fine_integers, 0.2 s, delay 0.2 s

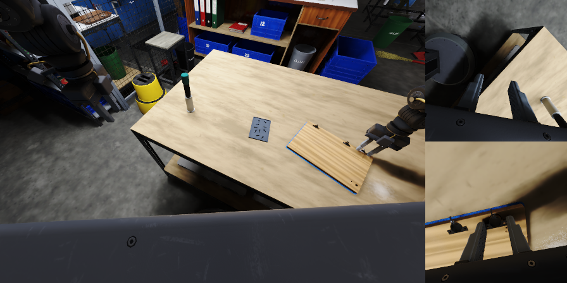R 402 -709 33, -11 7 -99, -74 -67 3, 32. L 449 291 277, 0 1 -100, 100 -6 0, 40. Base. Camera 121 -3 595, 54 -3 -84, -5 -100 0
40170,-70872,3262,-28460,12643,1962,3239,44888,29079,27653,-22798,-21547,-69,4033,0,0,0

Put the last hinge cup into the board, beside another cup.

40102,-70914,2924,-28458,12644,1908,73,44833,29076,27680,-22798,-21550,-74,4033,1,0,3
